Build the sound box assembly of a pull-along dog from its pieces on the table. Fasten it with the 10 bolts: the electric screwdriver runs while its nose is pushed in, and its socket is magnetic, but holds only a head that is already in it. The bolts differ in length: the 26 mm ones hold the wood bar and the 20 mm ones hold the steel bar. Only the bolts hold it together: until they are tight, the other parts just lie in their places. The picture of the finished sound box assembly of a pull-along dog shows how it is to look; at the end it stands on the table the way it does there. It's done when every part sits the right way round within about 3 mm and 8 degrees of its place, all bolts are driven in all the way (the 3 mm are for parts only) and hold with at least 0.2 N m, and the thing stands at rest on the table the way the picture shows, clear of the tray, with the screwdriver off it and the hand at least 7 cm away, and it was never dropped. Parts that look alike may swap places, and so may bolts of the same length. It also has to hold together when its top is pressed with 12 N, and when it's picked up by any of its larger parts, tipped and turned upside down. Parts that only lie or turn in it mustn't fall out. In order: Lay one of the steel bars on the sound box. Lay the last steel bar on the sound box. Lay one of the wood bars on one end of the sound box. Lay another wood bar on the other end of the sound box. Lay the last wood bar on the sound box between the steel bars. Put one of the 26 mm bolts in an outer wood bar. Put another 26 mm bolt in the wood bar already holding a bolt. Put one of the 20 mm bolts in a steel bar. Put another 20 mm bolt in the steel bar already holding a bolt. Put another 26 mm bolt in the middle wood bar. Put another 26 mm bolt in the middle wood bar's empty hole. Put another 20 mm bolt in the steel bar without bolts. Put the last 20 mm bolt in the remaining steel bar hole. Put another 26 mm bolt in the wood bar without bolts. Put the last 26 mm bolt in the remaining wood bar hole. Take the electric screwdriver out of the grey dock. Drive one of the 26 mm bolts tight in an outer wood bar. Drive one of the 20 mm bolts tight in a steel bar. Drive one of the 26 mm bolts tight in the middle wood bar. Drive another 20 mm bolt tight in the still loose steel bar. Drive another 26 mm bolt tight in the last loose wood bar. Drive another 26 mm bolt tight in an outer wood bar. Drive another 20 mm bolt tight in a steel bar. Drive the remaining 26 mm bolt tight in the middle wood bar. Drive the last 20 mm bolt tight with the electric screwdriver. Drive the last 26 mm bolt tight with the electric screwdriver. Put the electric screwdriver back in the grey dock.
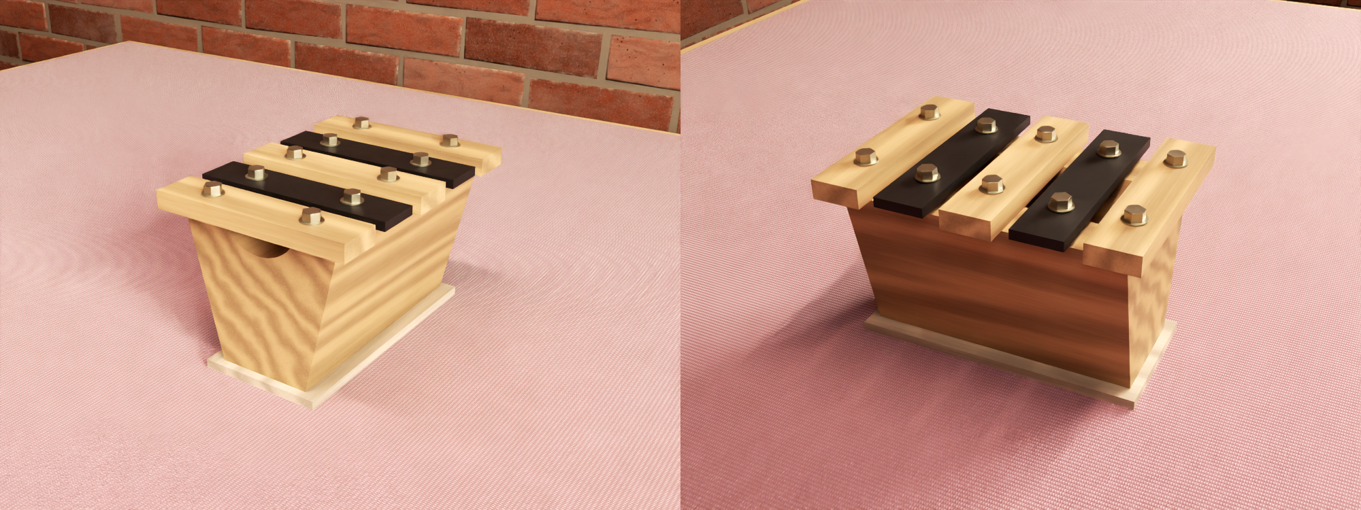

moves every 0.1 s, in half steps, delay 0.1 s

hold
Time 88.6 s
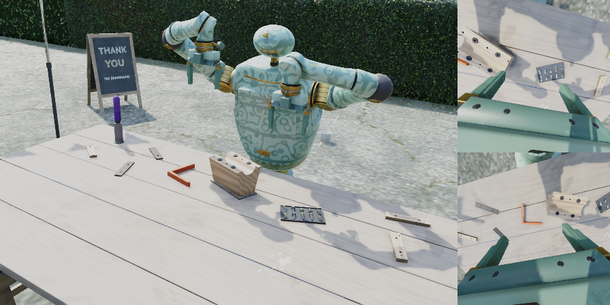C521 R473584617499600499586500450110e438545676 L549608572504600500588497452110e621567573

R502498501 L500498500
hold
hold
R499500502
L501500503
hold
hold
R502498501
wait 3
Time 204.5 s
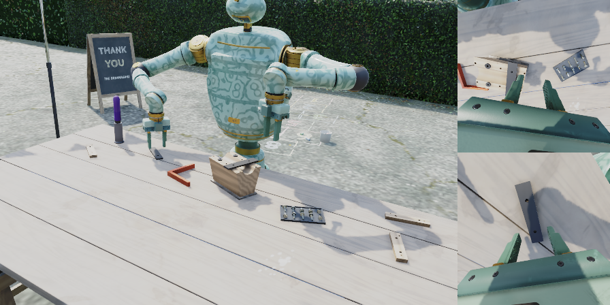C521 R419666658500600498590501543054e391593723 L538617581503600498563496422040e610563598

R501516498 L507494500
hold
L502500501
hold
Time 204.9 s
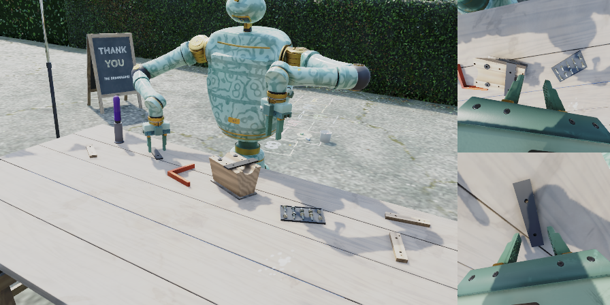C521 R419668657501600498590500543054e392594722 L539617581504600498563496422040e610563599

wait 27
R502502501
R500508500
R501514498
R500520500
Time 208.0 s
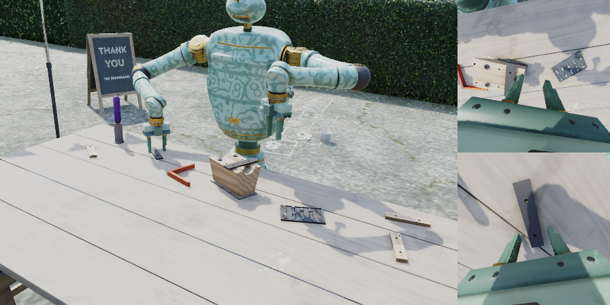C521 R419670657501600498590500543054e392595722 L539617581504600498563496422040e610563599

R500520500
R500516500499500502500
R500510500
hold
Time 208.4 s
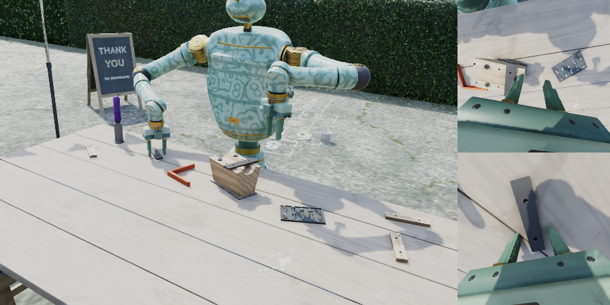C521 R419673657500600498590501543054e393596722 L539617581504600498563496422040e610563599

hold
R500500500500500500486
hold
hold
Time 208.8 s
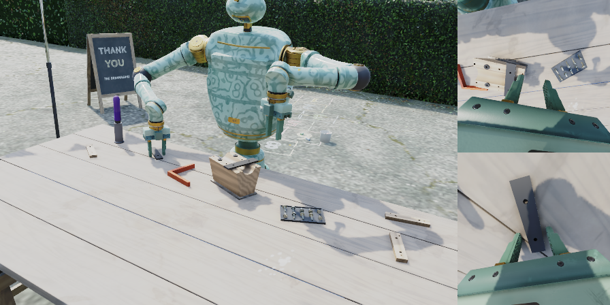C521 R419674657500600498590501543040e393596722 L539617581504600498563496422040e610563599

hold
R499498502500500500468
hold
hold
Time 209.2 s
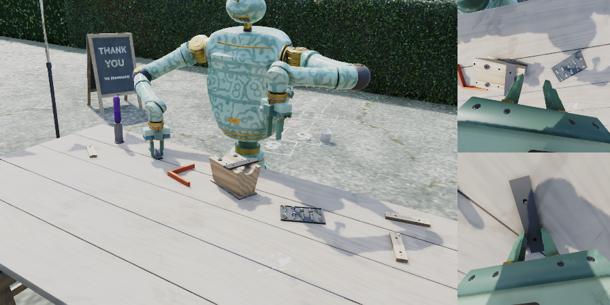C521 R419674657500600498590501543030e393596722 L539617581504600498563496422040e610563599

R500498500500500500490
R500498500500500500490
R500498500500500500490
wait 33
R502498501 L500498500
R503492499 L500494500
R504484498 L499488502
R504472493498502496500 L496480502502502504500
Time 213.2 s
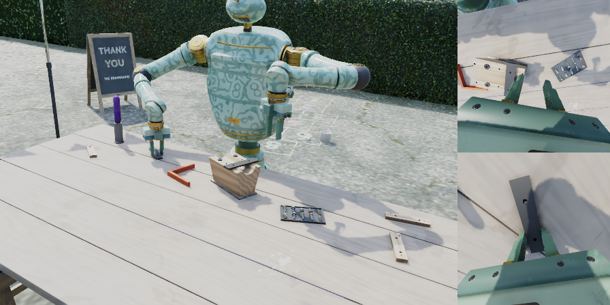C521 R419673657500600498590500543030e393596722 L539617580504600498563496422040e610563599

R507460488496502491500 L489474503504502509500
R516448477491502483500 L474474505509504517500
R528440468486504476500 L456478511514506527500
R538432455481508466500 L437486521520508537500
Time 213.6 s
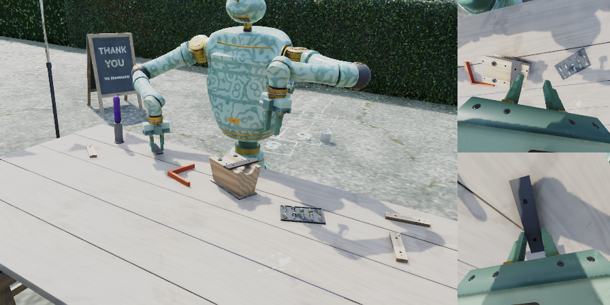C521 R421666654507600495591496542030e391593722 L536612581497600502561503421040e610562599

R545426443479508457500 L425492525522510545504
R548424438476508454500 L418498529523510551500
R550424434475508451500 L416500529524510554505
R550424434477508449500 L416496529523510555500
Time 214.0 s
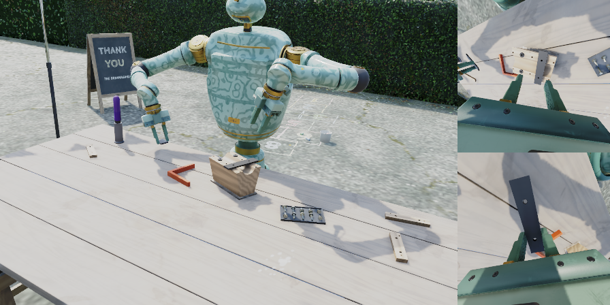C521 R432649641538590477588473539030e390591722 L519610587464591520548537420049e609568598

R547422435477508449500 L418492529523508555505
R549420436478508447500 L422490526523506555500
R549418436478506447500 L422490526520506556500e484546500
R550416434478506447500 L420490525519506558500
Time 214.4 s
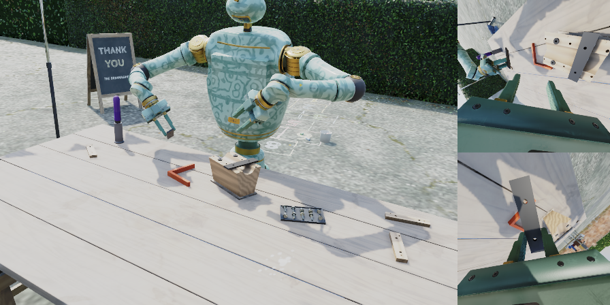C521 R443633627565565462575448541030e392595719 L502607592435566537523564427054e607577598

R547414435478506447500 L420492522519506558500
R546416437479504446500 L423490524520504556500
R544420437479504448500 L428490527520502553500e453600521
R541430443482502455500 L431492527515500546500e444608532
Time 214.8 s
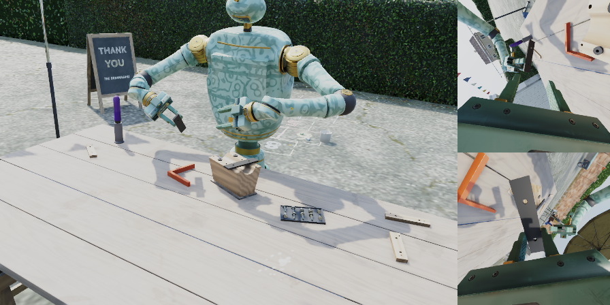C521 R454615613582530452553430548030e398604711 L486605597417530547492577436054e598594600

R538442451486502461500 L437494524513500538500e439600536
R532456461489502471500 L450496522508500526500e447574531
R528468472492502479500 L463496520505498515500e459552527
R519480483495500488500 L476496514502498508500
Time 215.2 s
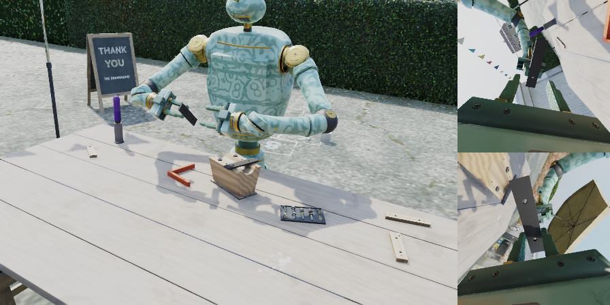C521 R461605604586505449537424554030e404609704 L475604601413507549474577442054e589608605

R513490494499500495500 L485498510e482518510
hold
hold
hold
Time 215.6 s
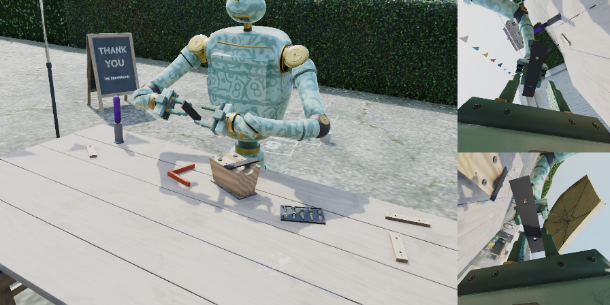C521 R464602601586500449533423556030e407611702 L471604603413504548472577443054e584612607

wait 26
L499500502
L494498506
L487498511
L479498516
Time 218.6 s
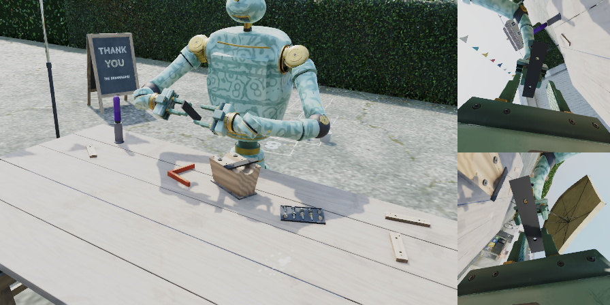C521 R464602601586500449533423555030e406611702 L470604604413504548472577443054e584612607

L474498517
L476498516
L479498516
L486500512
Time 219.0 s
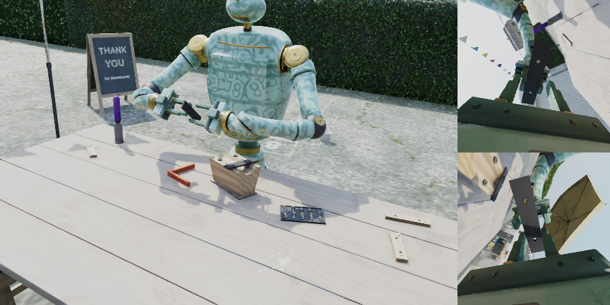C521 R464602601586500449533423555030e406611702 L465603607413504548472577443054e580613607

L491500507
L496500502
hold
L502498501499500502482
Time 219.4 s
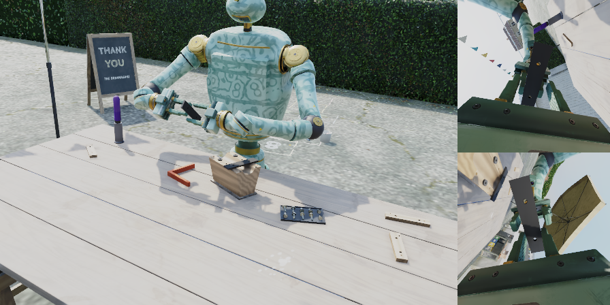C521 R464602601586500449533423555030e406611702 L463604608413504548472577443054e579614607

hold
hold
hold
L499500502500500500471
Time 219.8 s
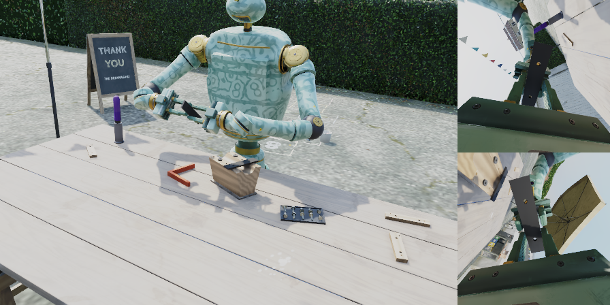C521 R464602601586500449533423555030e406611702 L463604608413503548471577442036e579614607

hold
hold
L502500501500500500490
L502500501500500500490
L502498501500500500490
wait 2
L499500502
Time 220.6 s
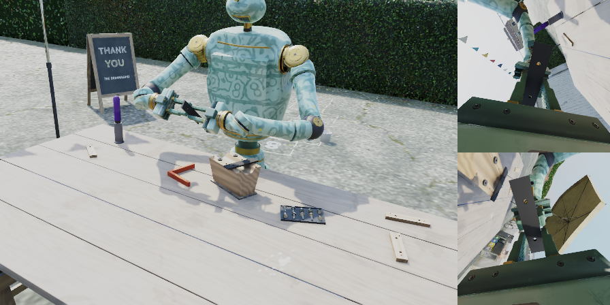C521 R464602601586500449533423555030e406611702 L463604608413503548471577443030e579614608

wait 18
R502498501500500500518
hold
hold
hold
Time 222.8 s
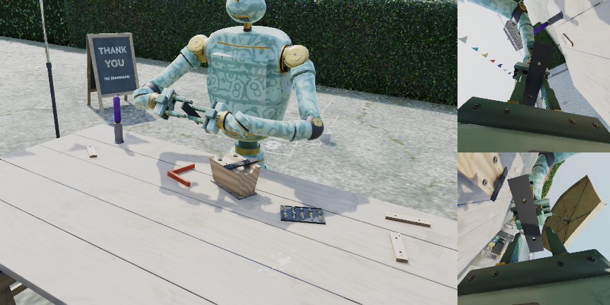C521 R464602601586500449533423555048e406611702 L463604608413504548471577443030e579614608

hold
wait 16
R499500502 L503498499
R495500504 L509498496
R488498509 L516500493499500497500
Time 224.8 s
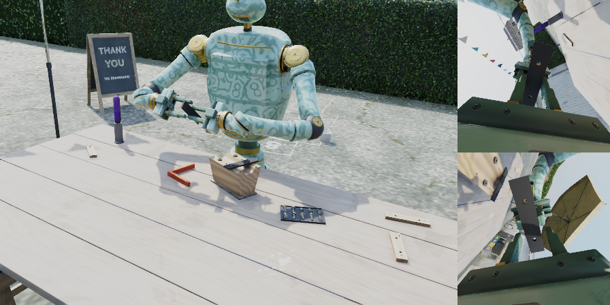C521 R463602601586500449533423555048e406611702 L464604608413503548471577443030e579614608

R480498514 L522502490499500495500
R473498519501502505500 L528506488497500489500
R464500525505502512500 L533512487493500480500
R456500535507502520500 L535520488489500471500
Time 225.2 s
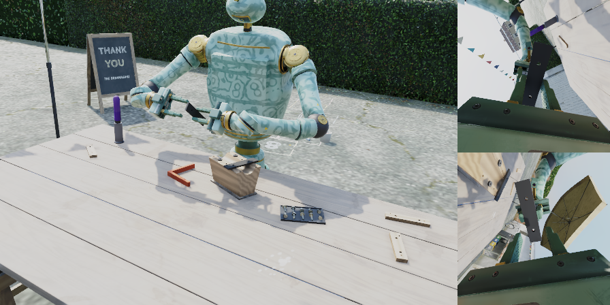C521 R457602605585504448537424554048e403608706 L470606605413513548478577441030e585610605

R452502542512504528500 L534528490486500461500
R449502547515506534500 L533534491483498453500
R448498553515506541500 L534536494482496448500
R447498555518506545500 L535536495482496448500
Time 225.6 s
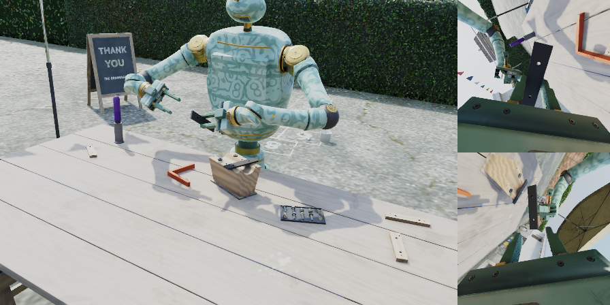C521 R448603613581525446553429546048e396600714 L475612603420540545500574433030e589601600

R445498554518506548500 L538536494480496447500
R444498553518506548500 L539536493480494447500
R444498553517508547500 L540536491479492448500
R444498553517508547500 L542534492479492448500
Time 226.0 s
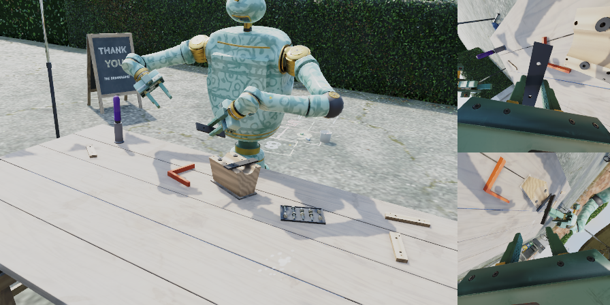C521 R435603625564557448577446535048e388585723 L483621602440573534529559424030e590588594

R443498554518508548500 L541532494478492447500
R441498553518508548500 L540532491477490449500
R441498553517508547500 L538530490477490449500
R441496553517508547500 L538530490477490452500
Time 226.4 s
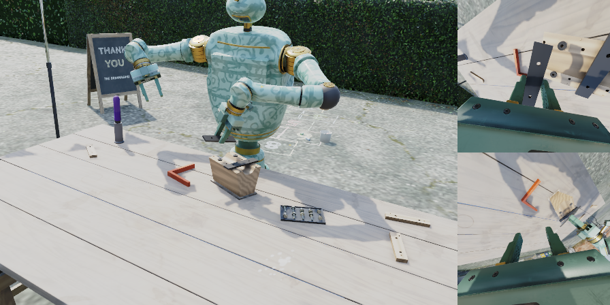C521 R420603638533582453594476523048e386572732 L493629600474596514554526420030e582577589

R441494553518508548500 L534530490479492457500
R443492550517506547500 L526532495483494467500
R448490549514506543500 L517534498487496474500
R457490542513506538500 L512534500491496483500
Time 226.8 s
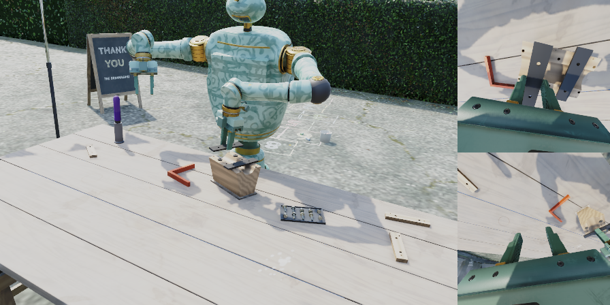C521 R407601649501593462598506516048e386566736 L498637598499600500561500421030e573574587

R468494535511504529500 L507528500
R479496525508504521500 L504522500499500497500
R486498515506502513500 L503516502
R491498507505500507500 L502508501
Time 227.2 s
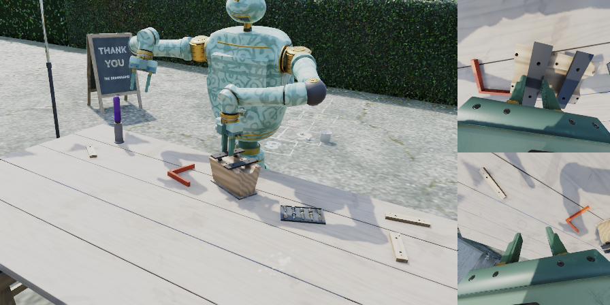C521 R402599654484593468597521514048e386565737 L499642597503600498562497422030e572576588

R496500502
hold
hold
hold
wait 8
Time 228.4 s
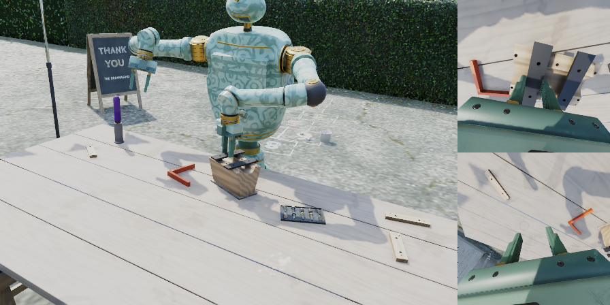C521 R401599654483593469596522515048e386565736 L499643597503600499562497422030e572576588

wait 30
L500500500
L499502502
L501506503498500499500
L501508503
L501508503497500501500
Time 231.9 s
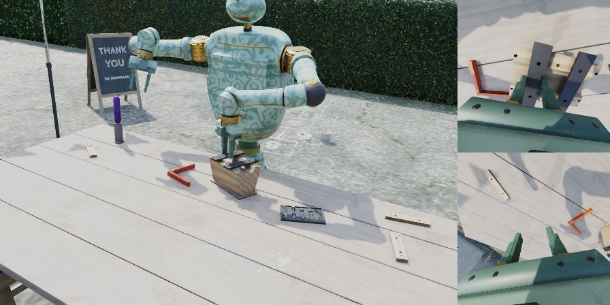C521 R401600654483593469596522515048e386565736 L499644598504600498562496422030e571577588

L501506503
hold
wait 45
L501504505
hold
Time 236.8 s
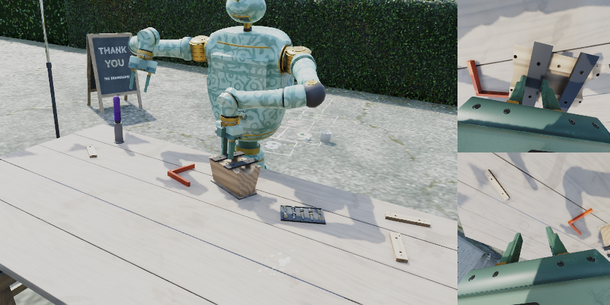C521 R401599654483593469596522515048e386565736 L499645598503600497562496422030e571577588

hold
hold
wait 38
L502504504501500498515
L502504504501500498510
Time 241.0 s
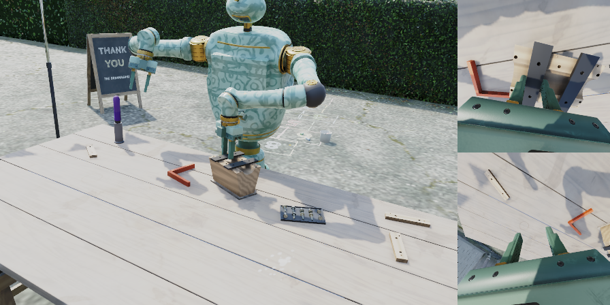C521 R401599654483593469596522515048e386565736 L499645598503600497562495422030e571577588

L501502503
hold
hold
L500496500
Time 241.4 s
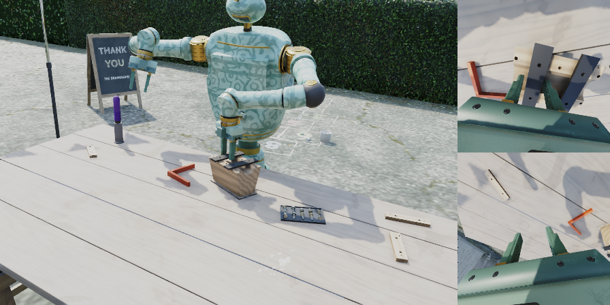C521 R401599654483593469596522515048e386565736 L500645598504600497562495422040e571577588

L500492500
L499488502
L501488503
hold
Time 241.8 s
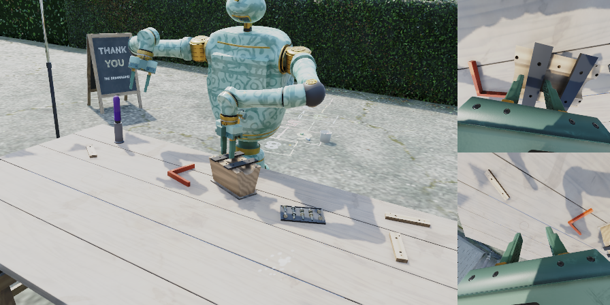C521 R401599654483593469596522515048e386565736 L499644598504600497562495422040e571577588

hold
hold
hold
hold
hold
hold
L500498500
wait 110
R501498503
R501492503 L500496500
R502486504 L502492501
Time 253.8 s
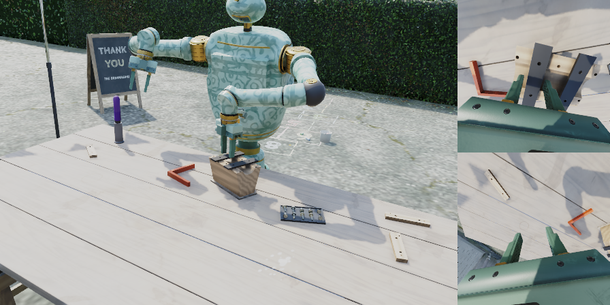C521 R401599655483593469596522515048e386565736 L499643598504600497562495422040e571576588

R500486504 L502486501
R493492505503500499500 L503480499
R481504505504498498500 L505476499
R470520503505494499500 L511476497
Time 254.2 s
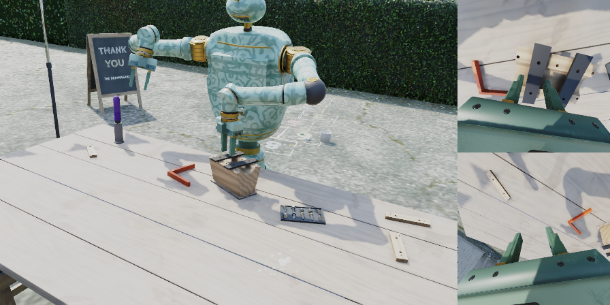C521 R400597655484594470596522515048e386564737 L500640598504600497562495422040e572574587

R456544504508492498500 L518472492
R447564504511492497500 L523470488
R442570501511492497500 L529470487
R440570500511492497506 L536470486
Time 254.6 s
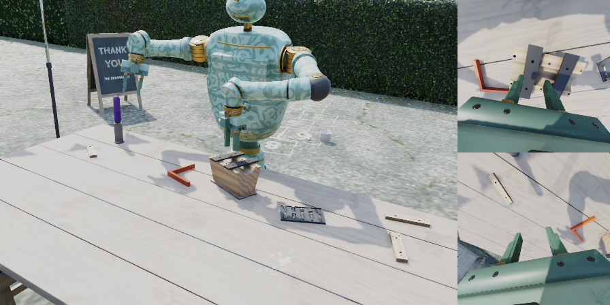C521 R392606656487596474596519521048e386566739 L503635597504600497562495422040e575571587

R437572500511492497500 L545474482
R436574499509490496500 L549476480502500501500
R436574499509490496500 L551478477
R437574498510492499500 L552478475
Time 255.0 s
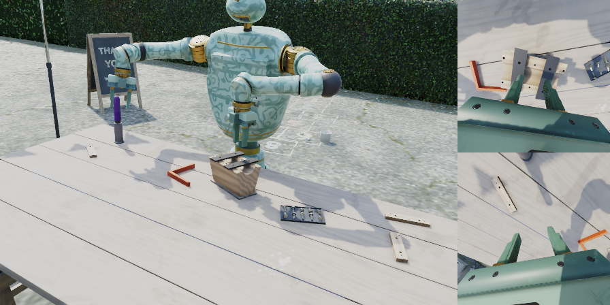C521 R377623656492598482595513530054e386572737 L513629593503600497562496422040e588566589

R439576494510492499500 L550478478501500498500
R438580491509490496500 L550478478
R437580493509490496500e501530454 L547476479
R437578498509490496500 L547476479
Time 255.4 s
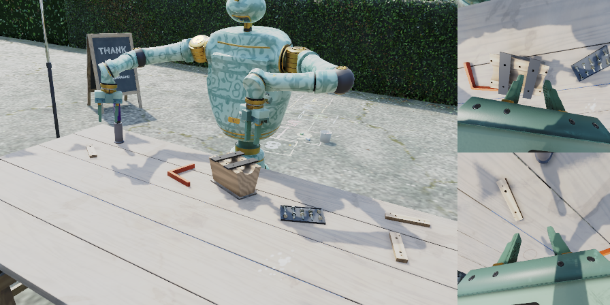C521 R364640654496599489593507537054e387579729 L524624588503600498562496422040e598564592

R439574497508492498500 L546478476
R444574497508492498500 L544482477
R453568498507494500500 L539484481
R465560496505496499500 L533486487
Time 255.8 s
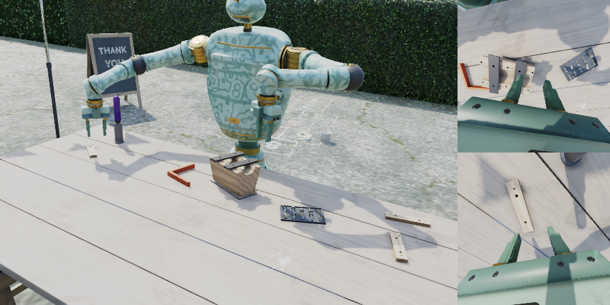C521 R352656654500600496590501543054e389586716 L533620583503600498562496422040e606562596

R479548497 L527488490
R488538497502498501500 L521488492
R495524497 L515490495
R499514497 L511494497
